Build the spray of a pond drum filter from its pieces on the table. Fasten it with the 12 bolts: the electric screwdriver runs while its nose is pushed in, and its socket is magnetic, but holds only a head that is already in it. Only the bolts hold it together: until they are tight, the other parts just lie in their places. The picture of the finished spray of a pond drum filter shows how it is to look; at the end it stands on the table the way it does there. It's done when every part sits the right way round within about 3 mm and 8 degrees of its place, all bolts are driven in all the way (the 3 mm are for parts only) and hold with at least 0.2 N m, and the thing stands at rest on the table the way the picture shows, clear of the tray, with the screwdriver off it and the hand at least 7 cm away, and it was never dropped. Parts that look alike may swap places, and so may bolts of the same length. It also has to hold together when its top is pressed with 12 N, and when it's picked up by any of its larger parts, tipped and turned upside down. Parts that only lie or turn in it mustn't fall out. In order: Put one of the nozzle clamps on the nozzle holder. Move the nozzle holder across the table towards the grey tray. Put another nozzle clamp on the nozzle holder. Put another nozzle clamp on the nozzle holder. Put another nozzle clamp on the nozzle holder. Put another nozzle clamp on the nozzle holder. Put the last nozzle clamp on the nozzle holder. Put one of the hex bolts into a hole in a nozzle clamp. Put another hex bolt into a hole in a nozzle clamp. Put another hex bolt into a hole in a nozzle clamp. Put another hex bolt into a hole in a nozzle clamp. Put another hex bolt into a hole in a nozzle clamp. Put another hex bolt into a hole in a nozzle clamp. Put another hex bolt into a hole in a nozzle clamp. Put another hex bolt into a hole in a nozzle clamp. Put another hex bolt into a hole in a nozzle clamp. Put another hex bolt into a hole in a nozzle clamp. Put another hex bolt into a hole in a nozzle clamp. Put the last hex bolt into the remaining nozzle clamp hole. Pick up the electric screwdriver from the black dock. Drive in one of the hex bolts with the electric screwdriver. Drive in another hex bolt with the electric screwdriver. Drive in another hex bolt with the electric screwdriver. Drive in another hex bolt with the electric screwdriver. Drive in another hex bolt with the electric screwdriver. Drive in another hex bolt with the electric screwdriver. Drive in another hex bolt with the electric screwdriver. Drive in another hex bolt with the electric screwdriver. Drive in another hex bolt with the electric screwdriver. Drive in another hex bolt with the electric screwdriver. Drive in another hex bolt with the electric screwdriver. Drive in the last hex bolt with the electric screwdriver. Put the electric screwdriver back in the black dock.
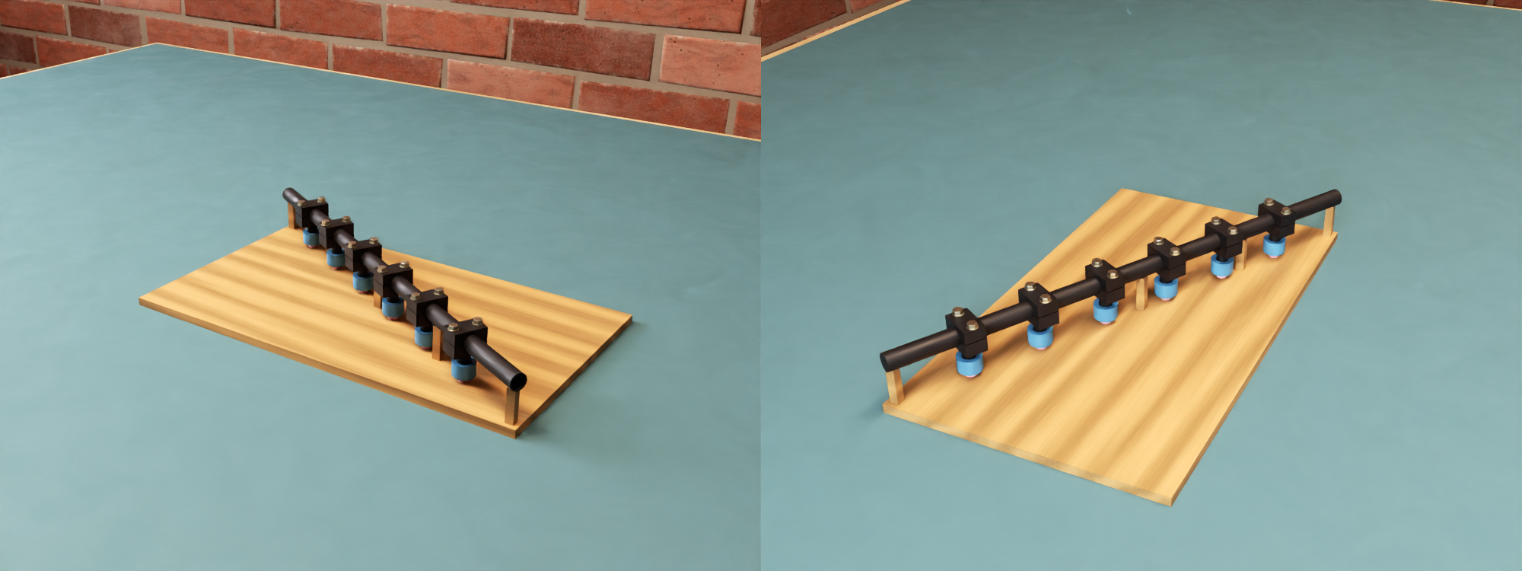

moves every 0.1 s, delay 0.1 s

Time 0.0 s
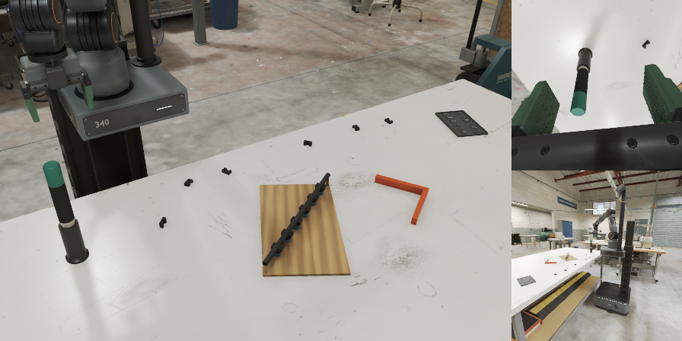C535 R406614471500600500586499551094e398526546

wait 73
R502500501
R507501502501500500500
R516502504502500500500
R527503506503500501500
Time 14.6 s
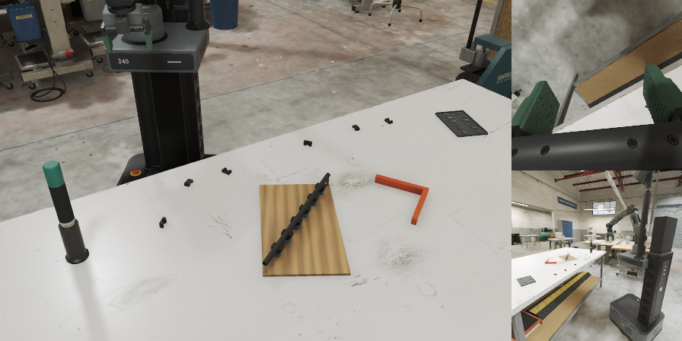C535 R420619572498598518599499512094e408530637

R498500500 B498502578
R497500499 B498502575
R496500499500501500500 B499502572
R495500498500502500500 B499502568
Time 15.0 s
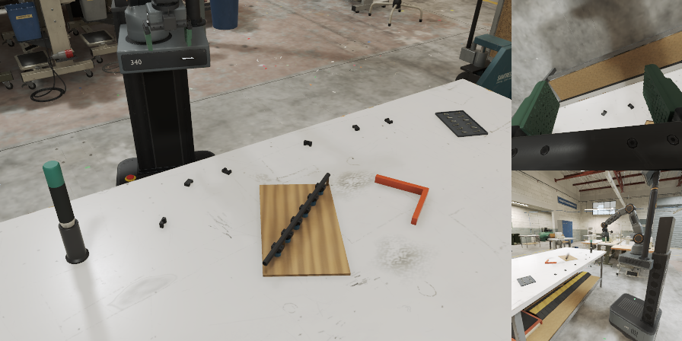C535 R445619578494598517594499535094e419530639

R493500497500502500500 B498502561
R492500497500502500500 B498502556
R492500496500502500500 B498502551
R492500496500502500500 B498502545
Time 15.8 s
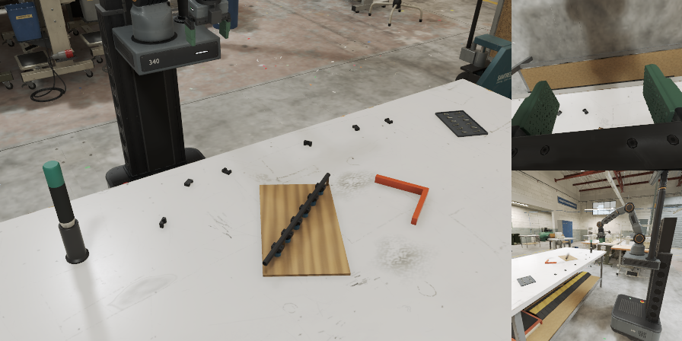C535 R468619589491598515584499555094e430530644

R489500493500503500500 B499503509
R490500493500503500500
R490500495500503500500
R493500496500502500500
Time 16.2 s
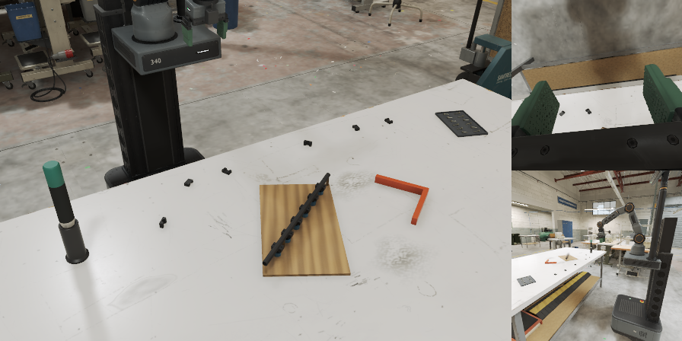C535 R465619588491598516585499553094e429530644

R496500498
R498500499
hold
hold
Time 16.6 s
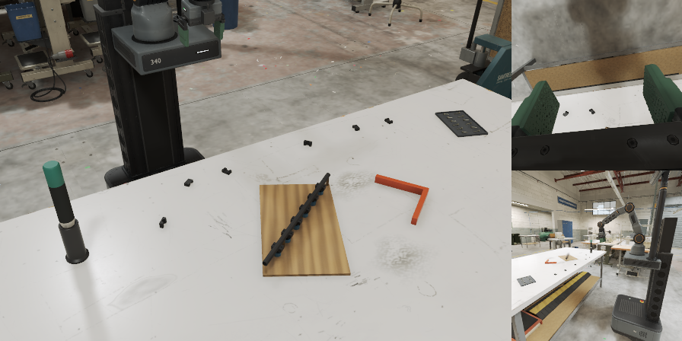C535 R463619587491598516586499552094e429530643

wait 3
B500500500
B505500500
B513500500
R500501498 B523500497
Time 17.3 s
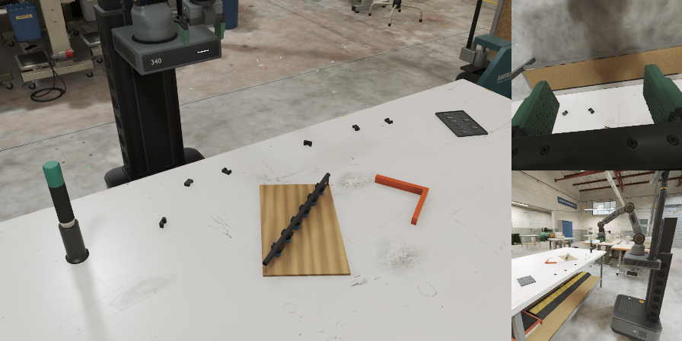C535 R465619586491598515585499552094e429530643

R498501497500501500500 B533499492
R496500496 B542499490
R496500497500501500500 B549499491
B556499492
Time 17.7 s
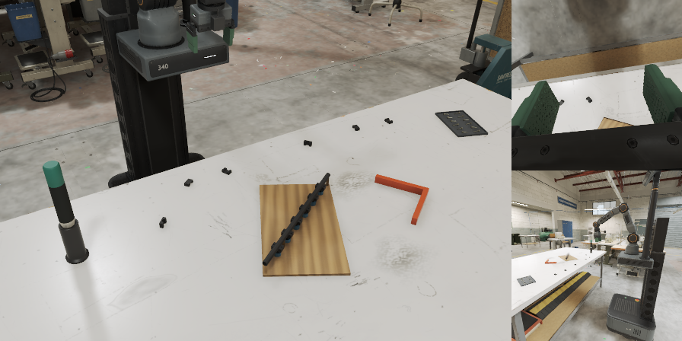C535 R472619572492598515586499552094e436530631

B561498492
R501501498 B565498493
B567498495
R502500501 B568498497
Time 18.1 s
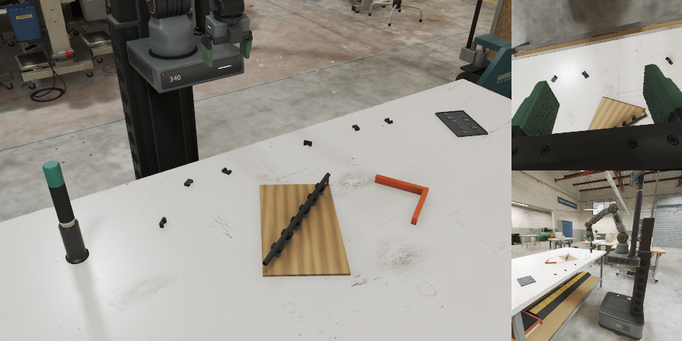C535 R484619548492598515587499550094e449530609

R502500501500499500500 B566498497
R501500501 B563498499
R502500501 B559498500
R502499502500499500500 B554499501
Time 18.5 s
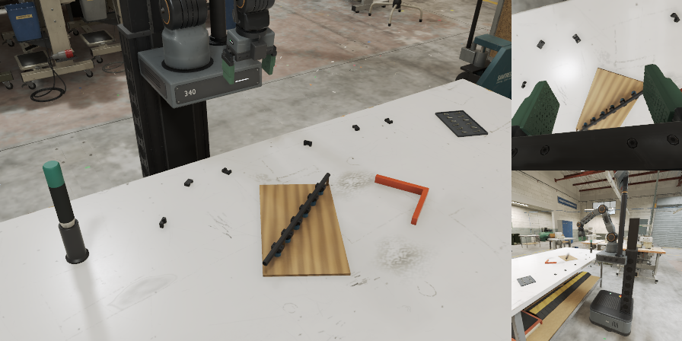C535 R498619523492598515587499550094e464530583

R502499502 B546499502
R501499502 B538499502
B529499502
R500500501 B520499503
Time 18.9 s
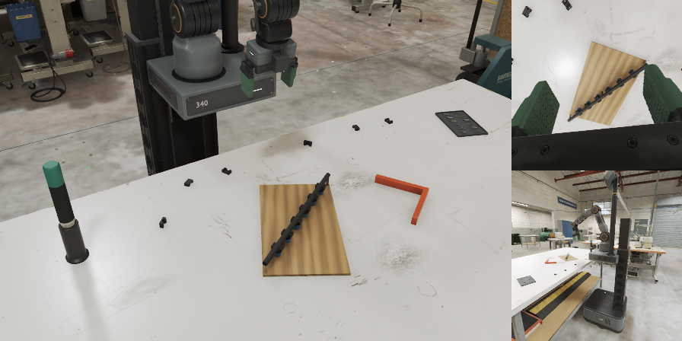C535 R509619507492598516586499550094e474530565

B510499502
hold
R498499501
R498500499
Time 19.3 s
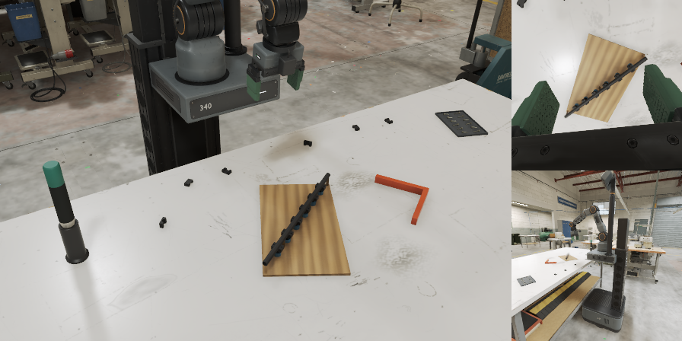C535 R511619504492598515586499551094e477530561

hold
hold
hold
hold
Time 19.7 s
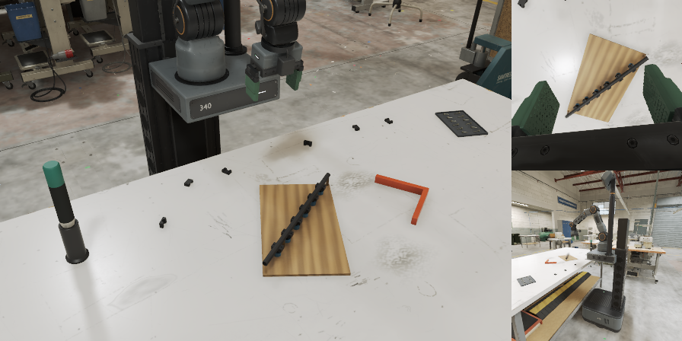C535 R511619504492598515586499551094e477530561

hold
hold
B500500500
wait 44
R501501501500500500460
R504504505500498500460
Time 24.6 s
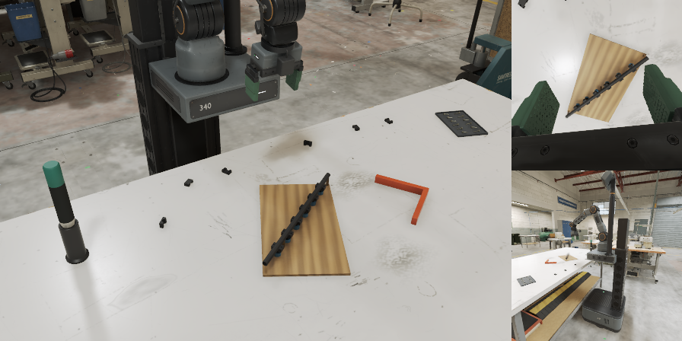C535 R511619504492598515586499551094e477530561

R508508511500496499460
R515512521499493499460
R521515530499489498460
R526518536499487498464
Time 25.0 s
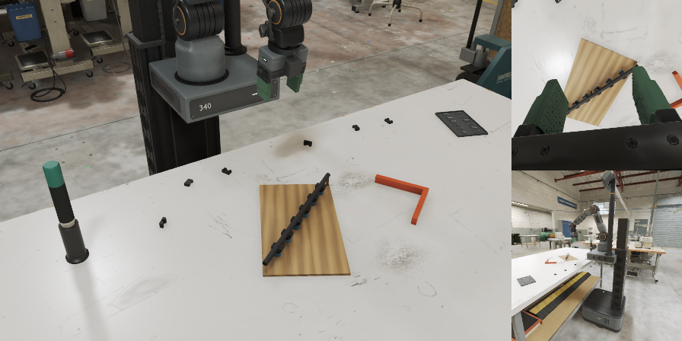C535 R515623511491599514582499558067e478530562

R529519537499487498500
R529520537498487497500
R529522537498486497500
R528522538499486498500
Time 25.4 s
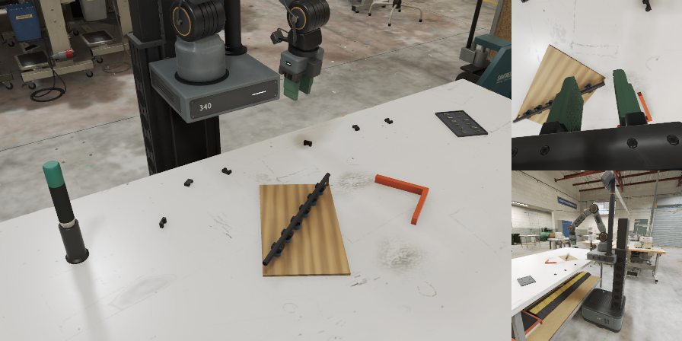C535 R528632527492599510568498573036e482529567

R528522539499486498500
R529522540499487497500
R529522540499487497500
R529523539499486497500
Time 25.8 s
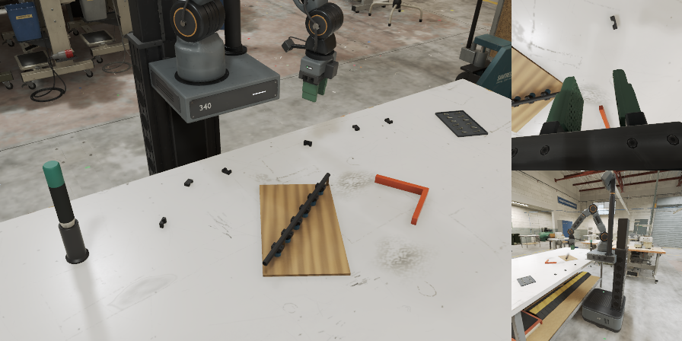C535 R540642544494600506552498586036e490531570

R528522537499486497500
R528522536499486497500
R528523537499486497500
R529523537499486498500
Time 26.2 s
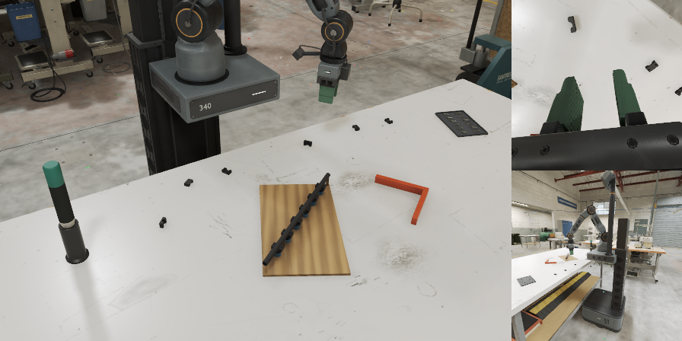C535 R552652561496600503532499595036e501535574

R528521536499487498500
R526518532500488498500
R522515526500490498500
R516511519500493498500
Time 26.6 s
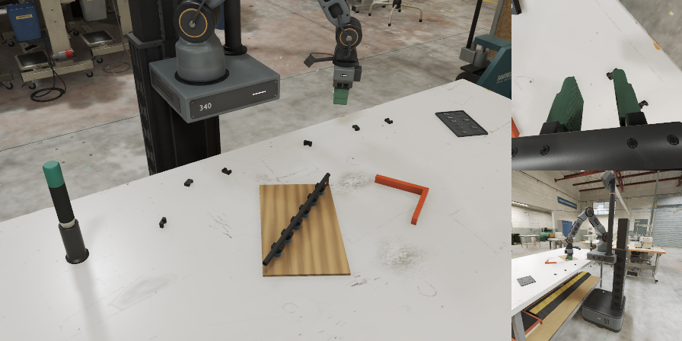C535 R563660576498600501513499599036e512542581

R510506512500496498500
R504502505
R501501501
R500500500500500500500
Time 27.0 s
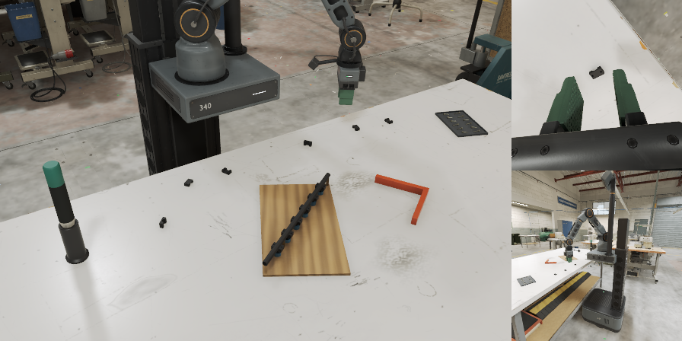C535 R567663581500600500508500600036e516545584

hold
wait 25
R502503500500498500503
R504507499500495500500
R509514497500491500500
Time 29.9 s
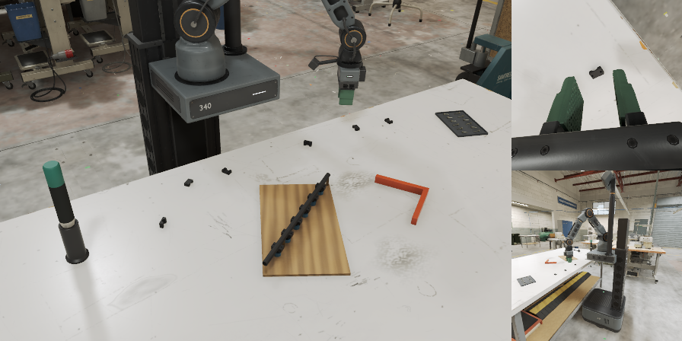C535 R567663580500600500507500600036e516546584

R515522496500486500496
R517528496500483500500
R516527496500483500500
R512521496500486500506
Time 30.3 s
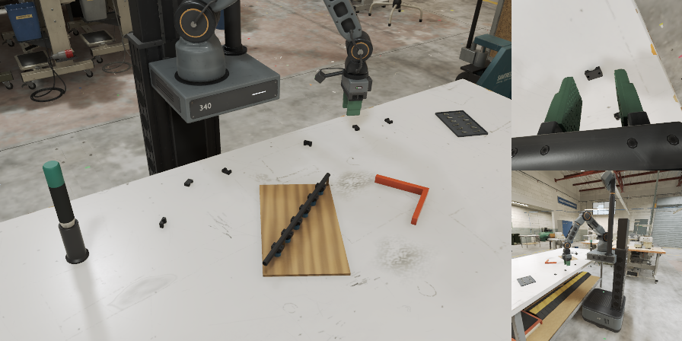C535 R573672579500600500488500599039e523554583

R508513497500491499500
R505506499500495499500
R502502500
R501501500
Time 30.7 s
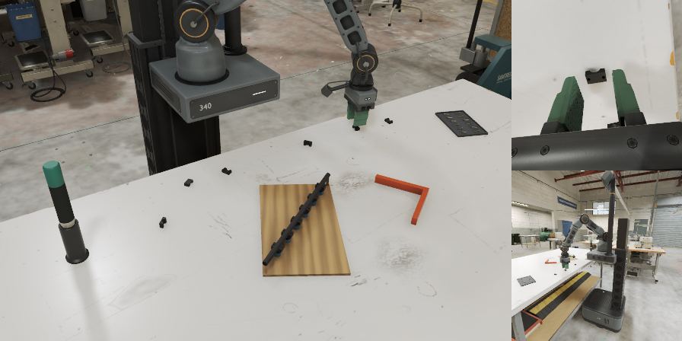C535 R577679578500600500472500596035e528560582

hold
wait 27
R500501500
R500504500
R500507500
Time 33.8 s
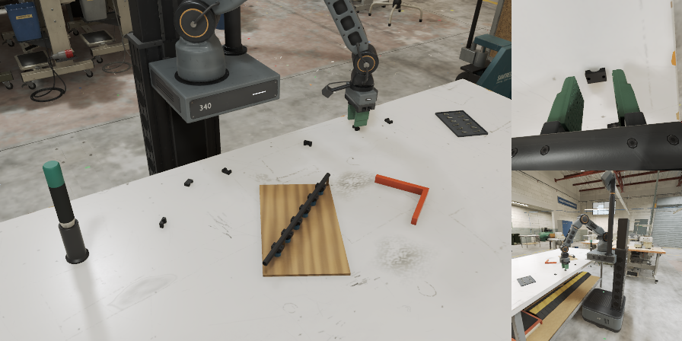C535 R577679578500600500472500596035e528560582

R500509500
R499509499
R499509499
R500507500
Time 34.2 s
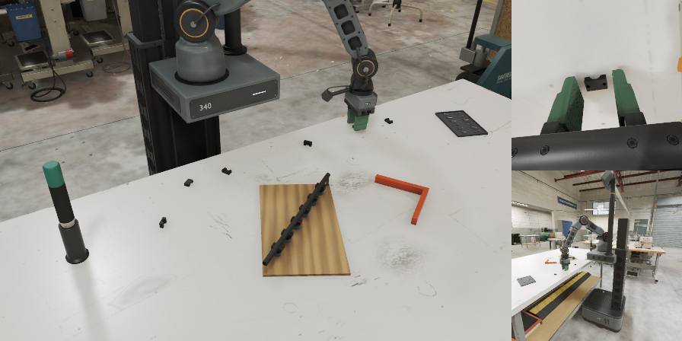C535 R577683578500600500472500596035e530563582

hold
R500500500
R500500500500500500465
hold
hold
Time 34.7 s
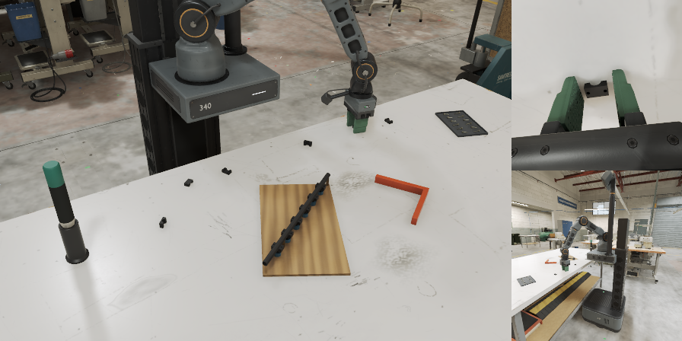C535 R577685578500600500472500596035e530564581

hold
hold
hold
hold
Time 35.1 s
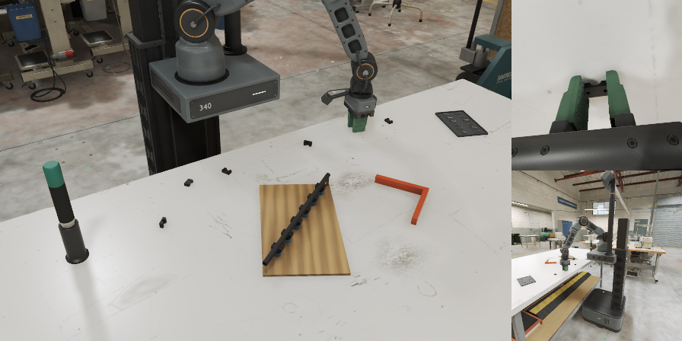C535 R577685578500600500472500596023e530564582

R500495499
R501489499
R501487500
R500489500
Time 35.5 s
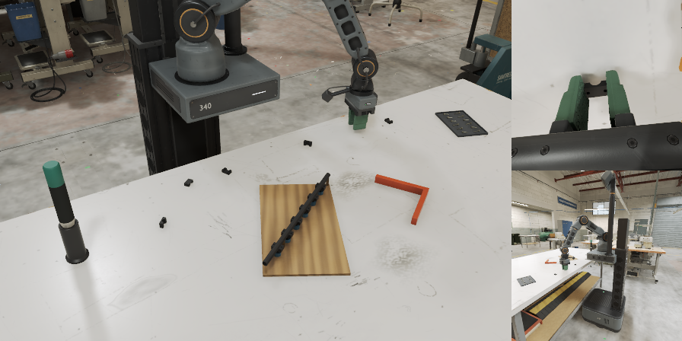C535 R577682578500600500472500596023e529563581

R499493500
hold
R500499500
hold
hold
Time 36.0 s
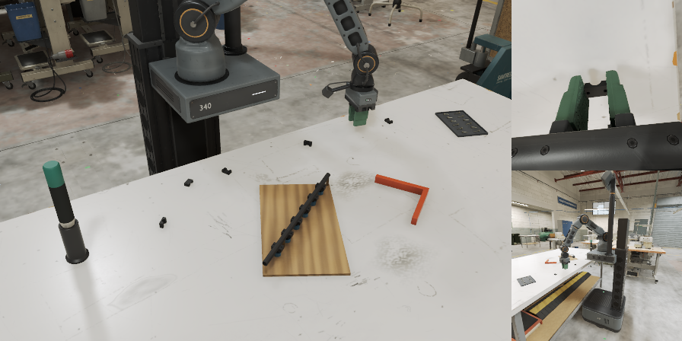C535 R577679578500600500472500596023e528560582

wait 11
R498497497
R496492492500498500500
R492489482500495500500
R486488470500492500500
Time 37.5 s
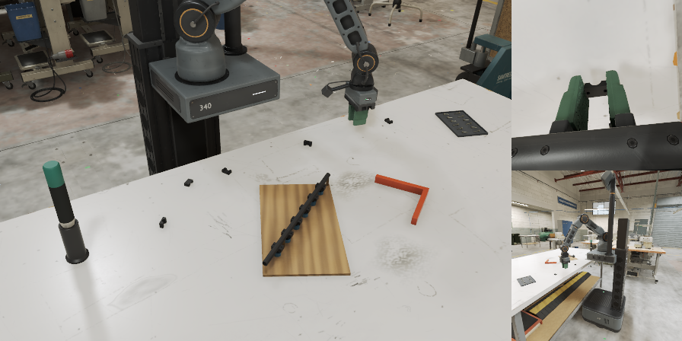C535 R576678576500600500471500596023e527559581

R481489460500489500500
R479490455500488500500
R478491452500487501500
R478492451499486501500
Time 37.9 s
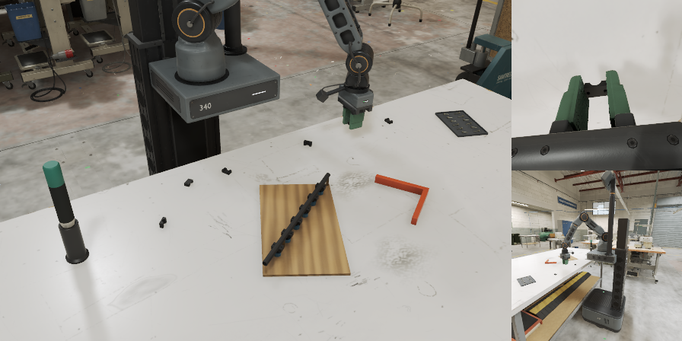C535 R569673560500600501457499590023e522554572

R478493450499487500500
R478495450500487500500
R478496451500487500500
R479497452499486500500
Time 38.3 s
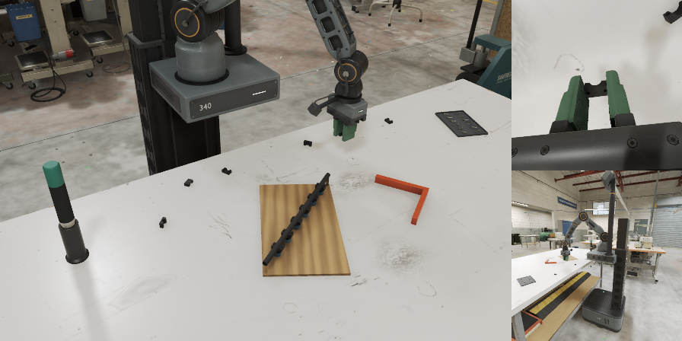C535 R560670538500600501439499580023e515551560

R479497452499486501500
R477498452500487501500
R477499452500487500500
R477501454499487500500
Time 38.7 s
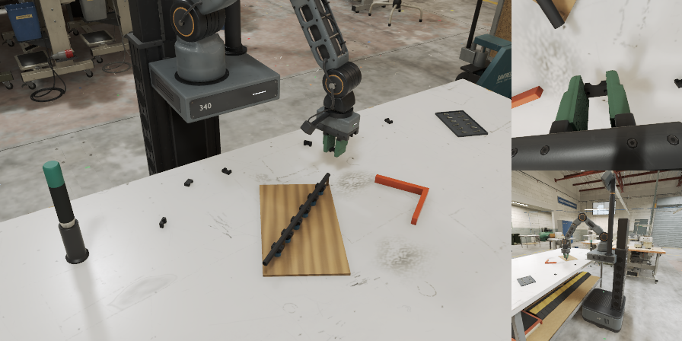C535 R550669517500600501424499565023e509552549

R480503458499488500500
R483504462500489500500
R488506472500492500500
R494507484499496500500
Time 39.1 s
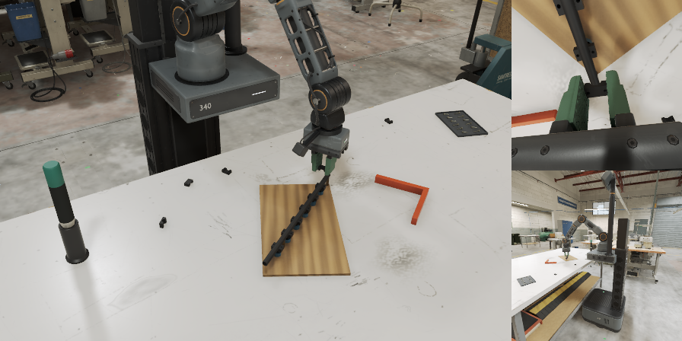C535 R541670498500600501413500550023e504556540

R498506493
hold
R500501500
hold
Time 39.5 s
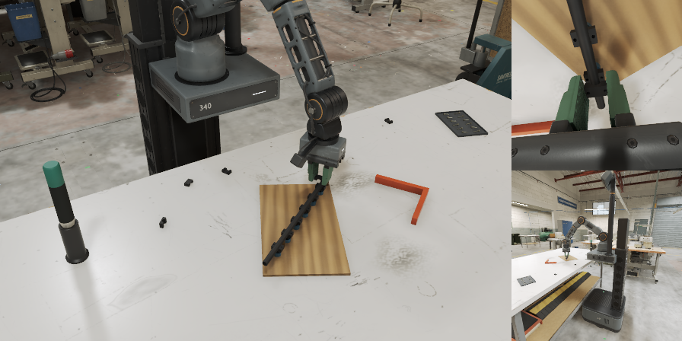C535 R540672494500600500412500547023e504559537

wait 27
R500501499
R501504499
R502507499
R502507499
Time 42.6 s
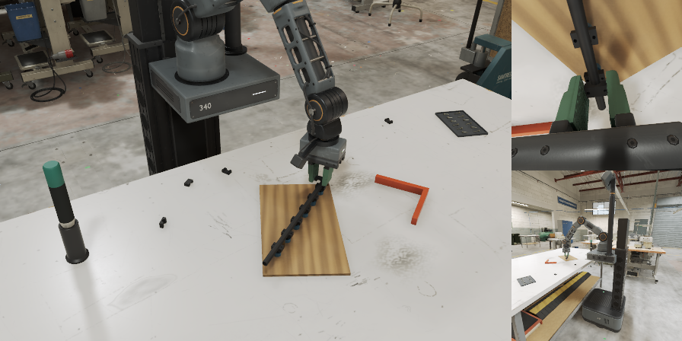C535 R540673493500600500412500547023e504559536

R501505500
R500504500
R500503500
hold
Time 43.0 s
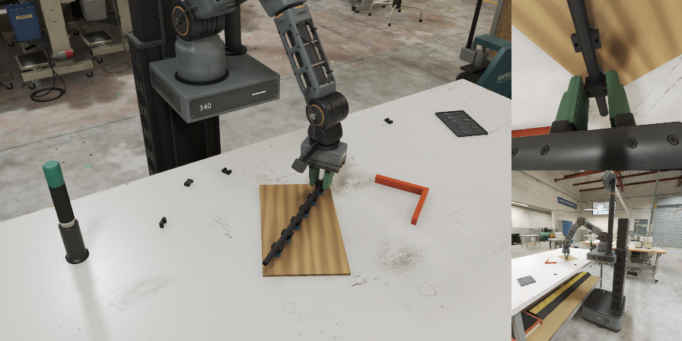C535 R541675493500600500412500547023e505561536

hold
R500500500
R500501500500500500514
R500501500500500500511
R500500500
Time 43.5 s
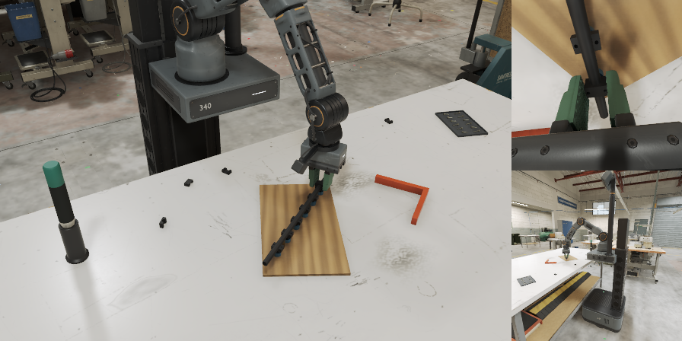C535 R541676493500600500412500547023e505562535

hold
hold
hold
R500497500
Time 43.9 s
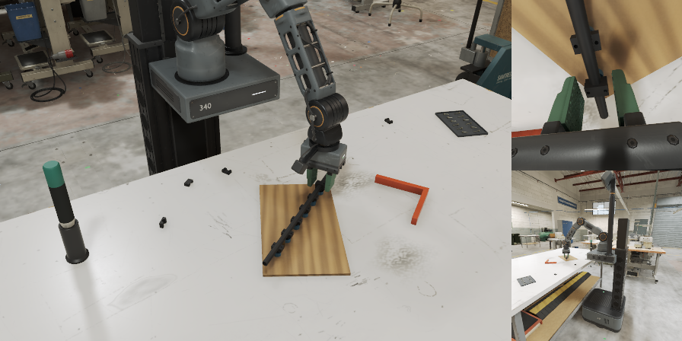C535 R541676493500600500412500547034e505562535

R499492500
R499489500
R500489500
R501492500
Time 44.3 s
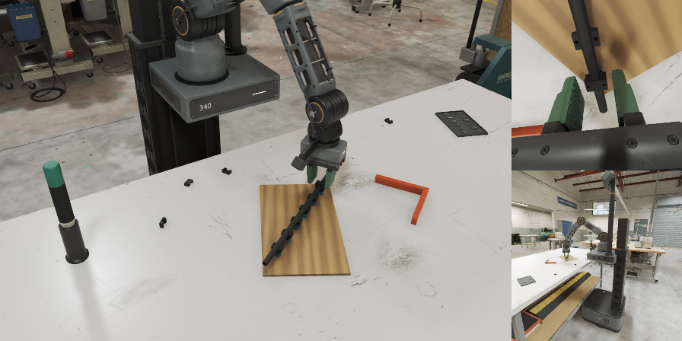C535 R540673493500600500412500547034e504560536

R501496500
hold
hold
hold
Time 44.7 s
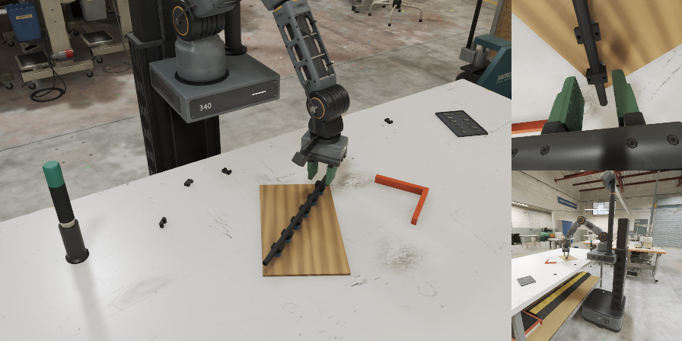C535 R541671493500600500412500547034e504559537

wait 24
R499500499500500500510
R496501494
R492501487
R487502475
R482502465
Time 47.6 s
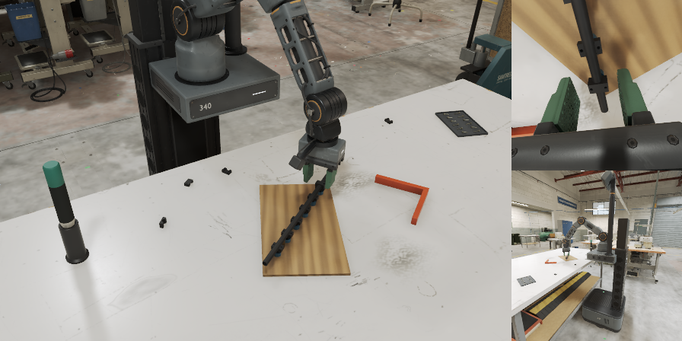C535 R538671489500600500412500547044e503559536

R477503458
R476503457
R479503461
R484503467
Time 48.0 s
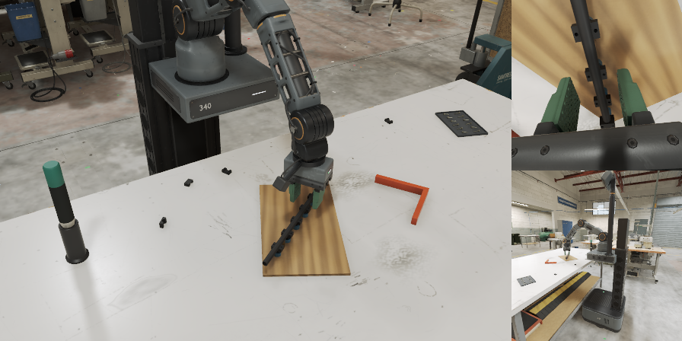C535 R529673471500600501412500547044e498566527

R489502477
R493501486
R496500493
hold
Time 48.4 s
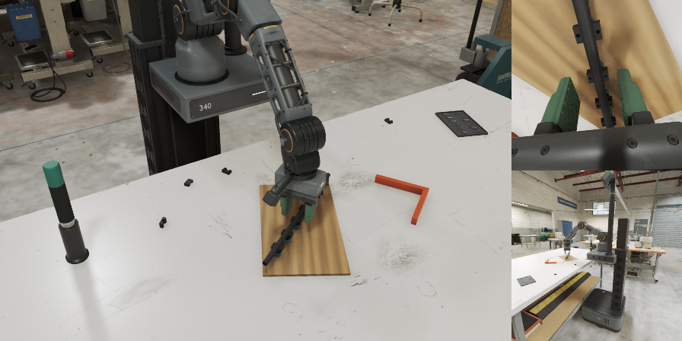C535 R525673462500600501412500547044e494572522

hold
R500500500
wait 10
R500502500
R499506500
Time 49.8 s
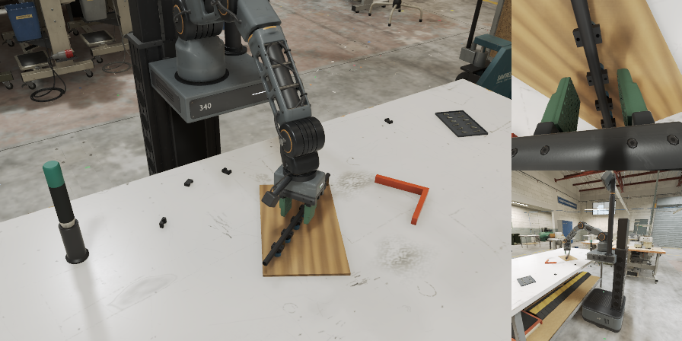C535 R524674462500600500412500547044e494572522

R498509500
R499509499
R500508499
R500507500
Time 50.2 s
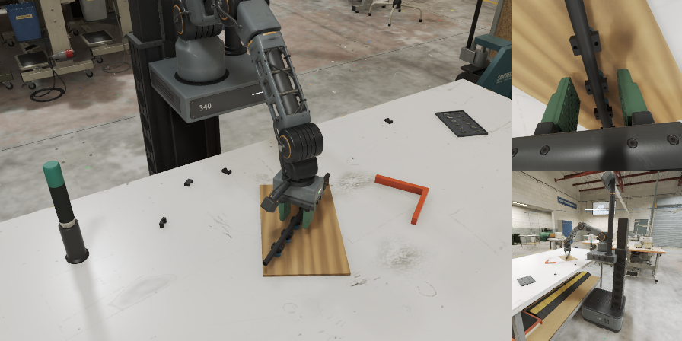C535 R524677462500600500412500547044e494574521

R499504500
hold
hold
R500500500500500500460
R500500500500500500460
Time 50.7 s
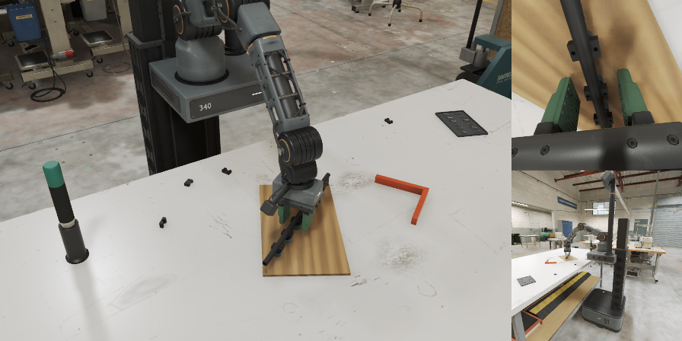C535 R524679462500600500412500547044e494575521

R500500500500500500460
R500500500500500500460
hold
hold
